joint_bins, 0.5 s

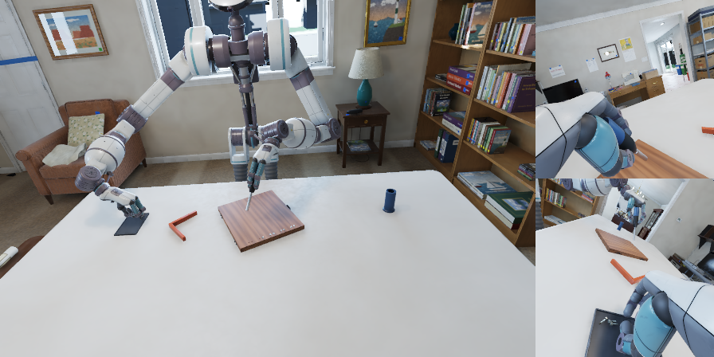R joints 16 55 -16 78 103 -73 -85, 520 -481 26, -2 15 -99, 29 95 14, 0, tips 24 43 134, 27 73 136, 9 55 93. L joints 7 27 -27 129 1 -55 45, 544 60 178, 36 -32 -88, -92 3 -39, 21, tips 21 -37 153, 33 -80 155, 8 -76 154. Torso joints 562. Base. Camera 1546 199 760, -87 -7 -49, -4 100 -9

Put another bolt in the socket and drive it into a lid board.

148 120 117 112 125 104 103 0 128 128 128 128 128 128 128 128 128 128 128 128 128 128 128 128 13 128 128 128 128 128 128 128 128 128 128 128 128 128
